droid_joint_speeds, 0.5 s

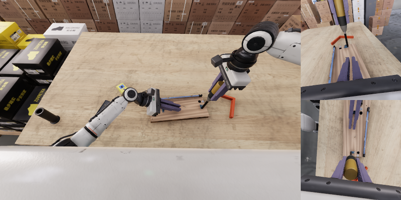R joints 80 58 -86 108 84 -87 -40, 435 -274 161, 0 0 -100, 100 0 0, 34. L joints 22 8 -41 78 79 -57 108, 421 -136 53, 1 -90 -43, -100 0 0, 9. Torso joints 403. Base. Camera 137 1 596, 52 1 -85, 1 -100 0

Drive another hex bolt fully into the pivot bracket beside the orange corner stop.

[0.02, 0.00, 0.01, 0.01, 0.02, -0.03, 0.00, 0.81, 0.00, 0.00, 0.00, 0.01, 0.00, 0.00, 0.00, 0.93, 0.000, 0.000, 0.000, 0.000]
